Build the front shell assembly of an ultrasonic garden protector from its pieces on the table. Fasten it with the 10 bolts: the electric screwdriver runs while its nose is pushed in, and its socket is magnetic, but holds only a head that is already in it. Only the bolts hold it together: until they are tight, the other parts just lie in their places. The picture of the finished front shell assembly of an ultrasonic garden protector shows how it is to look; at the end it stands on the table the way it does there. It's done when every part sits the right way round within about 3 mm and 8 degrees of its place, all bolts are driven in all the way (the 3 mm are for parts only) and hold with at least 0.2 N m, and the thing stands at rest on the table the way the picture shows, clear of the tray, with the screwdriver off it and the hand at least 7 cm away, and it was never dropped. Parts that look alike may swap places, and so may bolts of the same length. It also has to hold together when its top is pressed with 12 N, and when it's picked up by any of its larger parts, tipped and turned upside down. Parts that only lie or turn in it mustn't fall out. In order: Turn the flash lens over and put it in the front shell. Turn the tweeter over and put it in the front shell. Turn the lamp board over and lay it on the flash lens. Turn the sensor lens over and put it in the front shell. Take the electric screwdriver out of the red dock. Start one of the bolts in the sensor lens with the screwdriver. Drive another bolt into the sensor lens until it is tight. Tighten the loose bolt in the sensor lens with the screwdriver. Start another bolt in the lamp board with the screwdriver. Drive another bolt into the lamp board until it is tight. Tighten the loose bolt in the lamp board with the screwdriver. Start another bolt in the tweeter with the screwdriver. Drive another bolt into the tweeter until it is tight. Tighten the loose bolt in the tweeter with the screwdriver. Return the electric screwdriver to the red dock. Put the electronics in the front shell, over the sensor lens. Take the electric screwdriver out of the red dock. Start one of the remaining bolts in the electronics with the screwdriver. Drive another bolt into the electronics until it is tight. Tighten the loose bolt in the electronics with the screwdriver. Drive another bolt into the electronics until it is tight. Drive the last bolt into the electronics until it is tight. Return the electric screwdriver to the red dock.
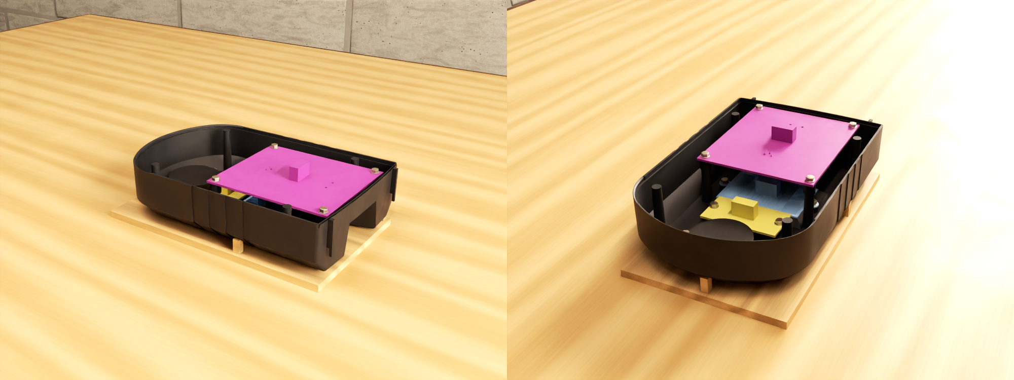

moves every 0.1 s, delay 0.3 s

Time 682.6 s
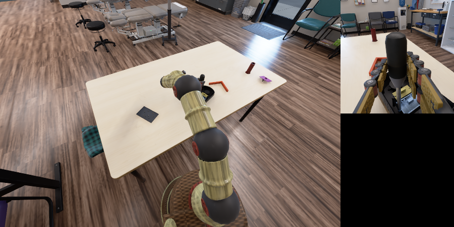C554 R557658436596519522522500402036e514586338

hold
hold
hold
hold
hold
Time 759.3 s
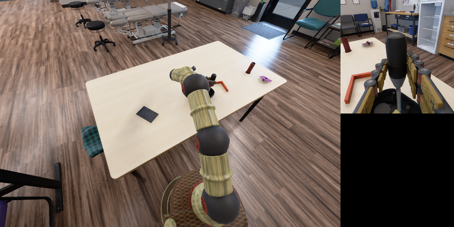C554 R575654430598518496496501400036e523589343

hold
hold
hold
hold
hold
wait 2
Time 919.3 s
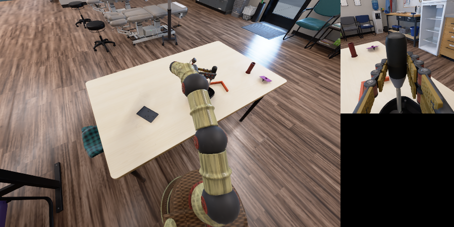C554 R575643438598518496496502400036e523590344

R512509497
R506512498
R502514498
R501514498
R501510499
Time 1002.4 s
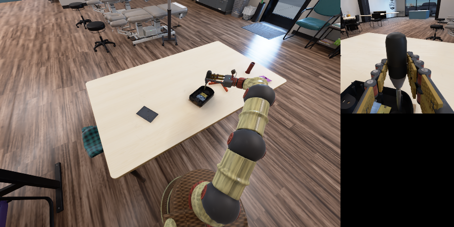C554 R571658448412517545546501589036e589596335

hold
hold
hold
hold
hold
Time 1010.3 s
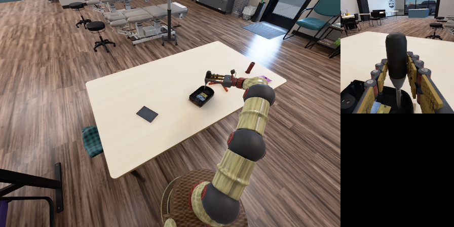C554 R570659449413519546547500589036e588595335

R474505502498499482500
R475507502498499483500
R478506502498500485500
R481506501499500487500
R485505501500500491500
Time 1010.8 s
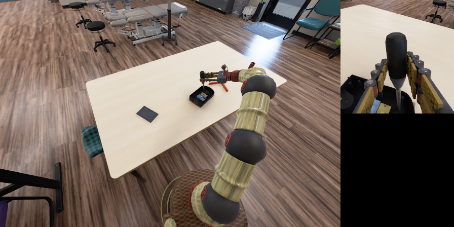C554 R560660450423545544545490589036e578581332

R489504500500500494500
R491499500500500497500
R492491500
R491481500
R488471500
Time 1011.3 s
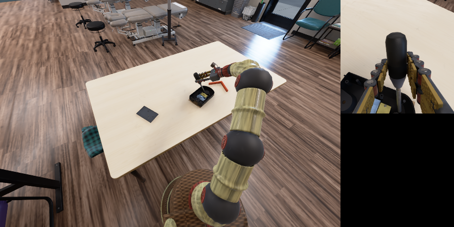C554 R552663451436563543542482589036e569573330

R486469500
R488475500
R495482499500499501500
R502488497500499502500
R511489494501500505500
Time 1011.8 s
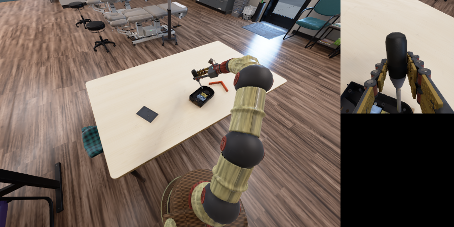C554 R547656451436563543542482589036e565569328

R519486491501500508500
R527483488502500511500
R533482486502500513500
R537485484502500515500
R541488483502500516500
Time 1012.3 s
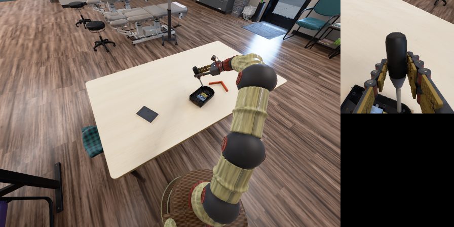C554 R550649449432559543542484589036e568568326

R543493482502499517500
R544499482502499518500
R540504483502499517500
R534506485502499514500
R524505489502500510500
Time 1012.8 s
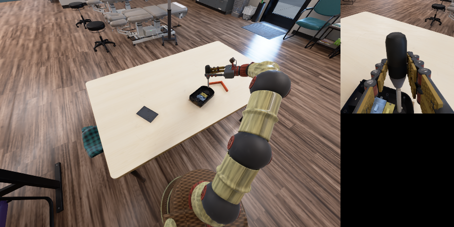C554 R569643442419538545546493589036e582574325

R515503492501500507500
R507500495501500504500
R502499497
hold
hold
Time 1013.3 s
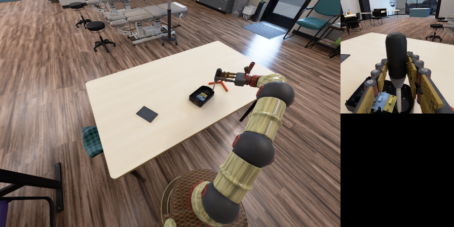C554 R584646436412518545546500589036e594585326

hold
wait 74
R498498499
R496499500
R493500502
R490502504
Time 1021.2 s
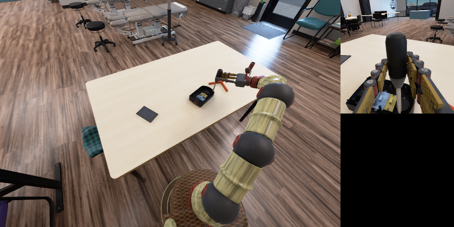C554 R585647436412517545545501589036e594586326

R489506505
R492511503
R496514500
R499514499
R499512498
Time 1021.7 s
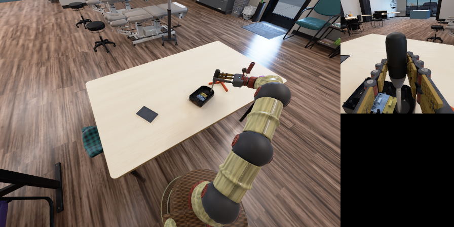C554 R581649438412517544545501589036e593587328

R499508499
R499503499
hold
hold
hold
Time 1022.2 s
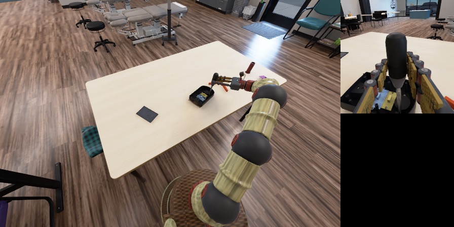C554 R581656438412517545545501589036e594591329

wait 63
R499498498
hold
R499499498
R499499499
R499500499
hold
R499499498
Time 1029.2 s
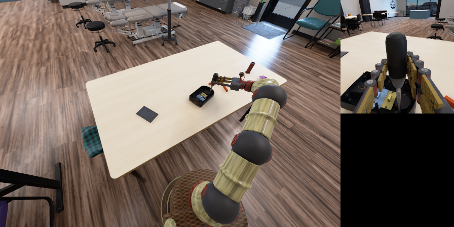C554 R581657438412517545545501589036e594592329

R499499498
hold
R499500499
hold
R499498499
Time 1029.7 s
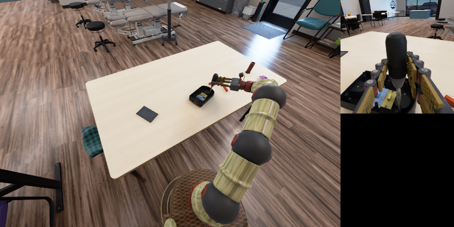C554 R581658438412517545545500589036e594592330

hold
hold
hold
hold
hold
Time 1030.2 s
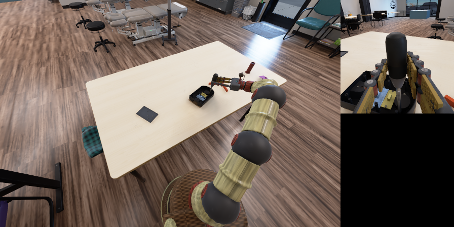C554 R581658438412517545545501589036e594592330

hold
hold
hold
R499500498
R499502498
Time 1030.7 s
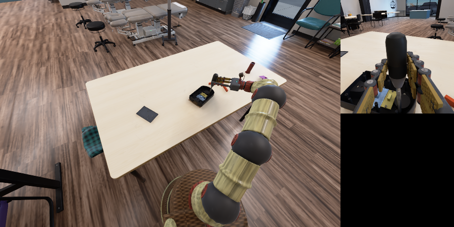C554 R581658438412517545545501589036e594592330

R499504499
hold
R499503499
R499503499
R499503499
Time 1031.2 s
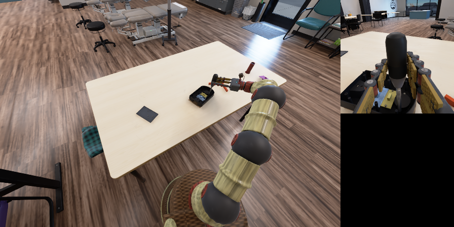C554 R581658438412517545545500589036e594593330

R499503499
R499504499
hold
hold
R498504499
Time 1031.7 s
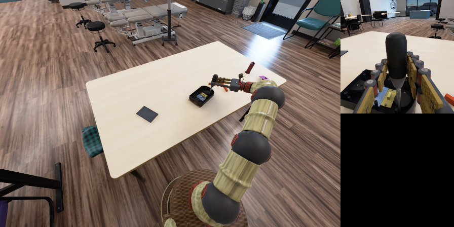C554 R581659439412517545545501589036e594594331

hold
R498505499
hold
hold
hold
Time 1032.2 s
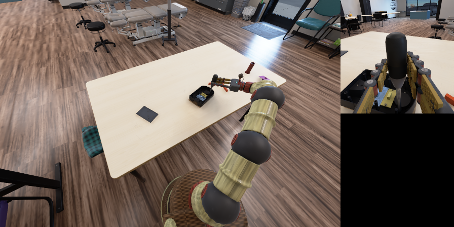C554 R581660439412516544545501589036e595594331

hold
hold
hold
hold
R498504499
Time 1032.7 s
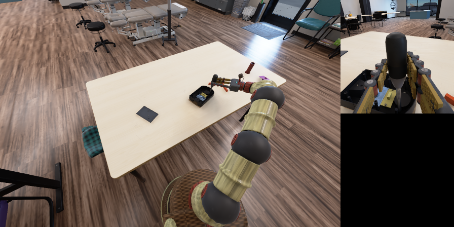C554 R581660439412517545545501589036e595595332

hold
hold
R498505498
hold
hold
R498504499
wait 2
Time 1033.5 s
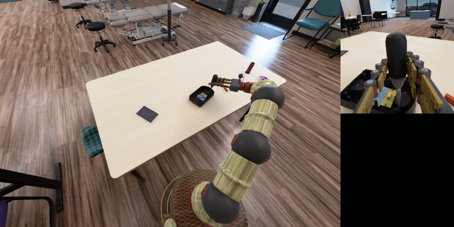C554 R581660439412516545545500589036e595594332

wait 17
R499503499
R499499499
R498496497
R497496494503500498500
R495498489507500497500
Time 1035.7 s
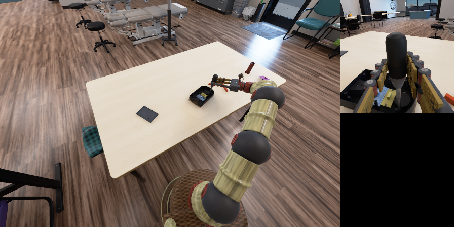C554 R581659439412517545545501589036e595594331

R493500484511500496500
R492501480514500494500
R490502478515499493500
R490504477516498493500
R491505477516498493500
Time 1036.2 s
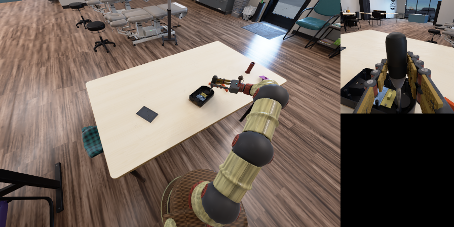C554 R579659434413515548546488588036e593590328

R492506478514498494500
R493506481512498494500
R493505484509498495500
R495503488506499497500
R496500492503500498500
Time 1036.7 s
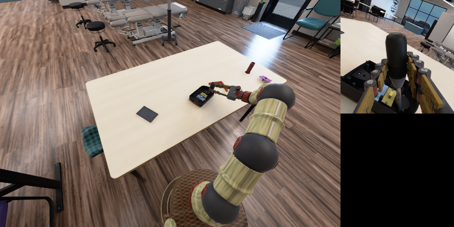C554 R575662424415511551542456579036e592585323

R497493493501500499500
R497484491
R496474488
R494471487
R494474488
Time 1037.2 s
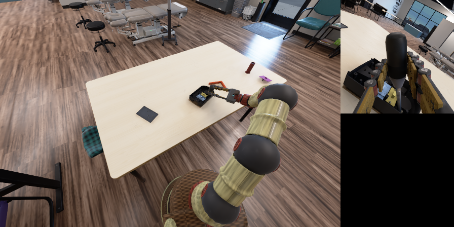C554 R573662419415510551540448576036e591583321

R496482492
R499491496
hold
R499498499
hold
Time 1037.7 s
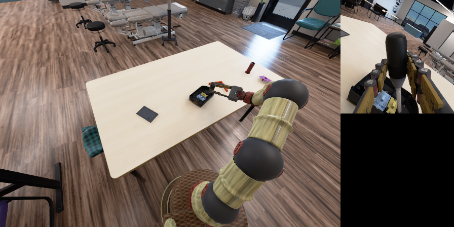C554 R571652414415510552540448576036e588573315

hold
hold
hold
hold
hold
hold
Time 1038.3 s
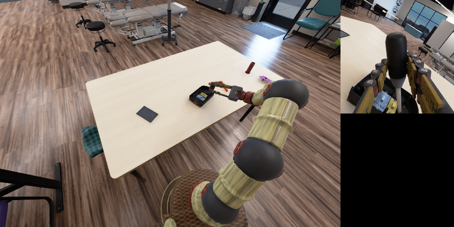C554 R571652414415510551540448576036e588573315

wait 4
R500497499
R499495499
R499493499
R499492499501500500500
R499492499
R499492499
R499493499
hold
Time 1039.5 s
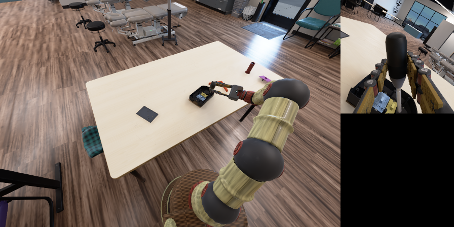C554 R571650414415510551540448576036e588573315

hold
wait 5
B500499500
B502496500
B505489500
B508482500
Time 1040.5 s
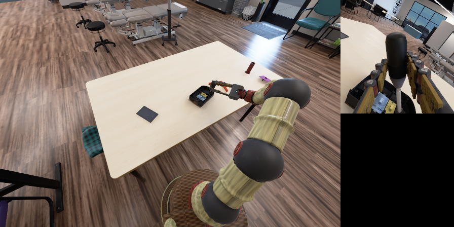C554 R571649414415510551540448576036e587572314

B510474500
B513468500
B517461500
B519455500
B521449500
